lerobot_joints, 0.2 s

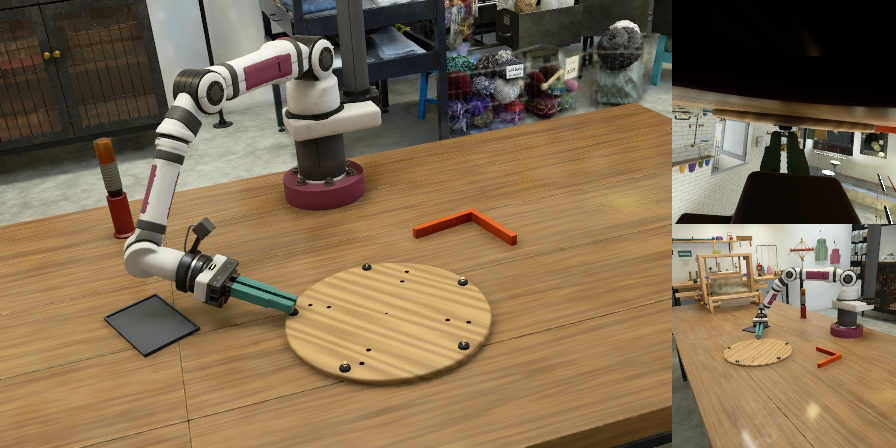R joints 49 80 65 32 104 0, 438 -167 31, 49 82 -29, -86 51 -1, 6. Camera 1395 -280 634, -88 19 -45, 25 96 -10
{"j1.pos": 48.8, "j2.pos": 79.7, "j3.pos": 65.1, "j4.pos": 32.3, "j5.pos": 104.2, "j6.pos": 0.0, "grip.pos": 8}

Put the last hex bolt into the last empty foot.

{"j1.pos": 48.6, "j2.pos": 80.0, "j3.pos": 65.0, "j4.pos": 32.6, "j5.pos": 103.9, "j6.pos": 0.0, "grip.pos": 0}
